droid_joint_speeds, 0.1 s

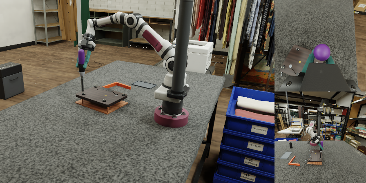R joints 10 49 57 1 104 -144, 501 46 219, -6 57 -82, 100 10 0, 32. Camera -286 1144 587, 36 -86 -36, -92 -40 4

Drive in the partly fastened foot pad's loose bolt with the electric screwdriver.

[0.01, 0.05, -0.04, 0.00, 0.00, -0.01, 1.00]
